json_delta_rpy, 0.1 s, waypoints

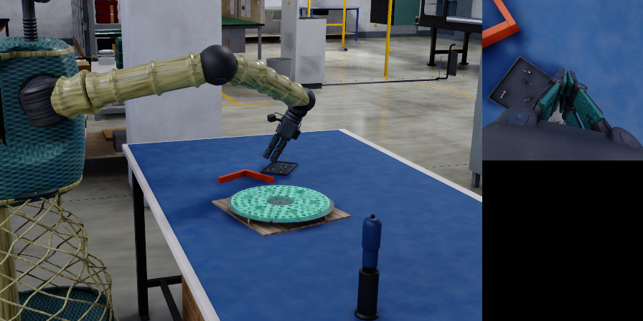R 830 -146 40, -44 18 -88, 37 93 0, 2. Base. Camera -30 -2163 646, 33 90 -27, 94 -35 0

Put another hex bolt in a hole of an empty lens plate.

{"arm": {"position": {"x": -0.8, "y": -2.5, "z": -0.1}, "rotation": {"roll": -0.2, "pitch": 0.1, "yaw": -19.3}, "grip": 0.00}, "base": {"forward": 0.0, "left": 0.0, "turn_left": -0.1}}
